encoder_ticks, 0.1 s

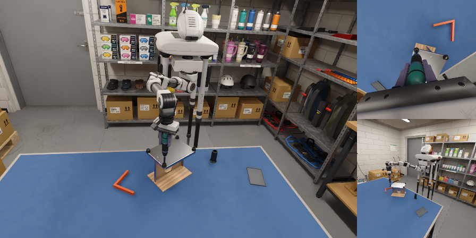R joints 52 108 -94 63 -72 95 41, 838 -210 1099, 1 -1 -100, -49 -87 0, 32. Torso joints 689. Base. Camera 1636 -299 1700, -85 16 -50, 14 99 7
2636,3282,977,2765,1228,3123,2514,32,689,0,0,2048

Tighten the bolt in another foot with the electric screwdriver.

2635,3276,975,2765,1229,3120,2513,1,688,0,0,2048
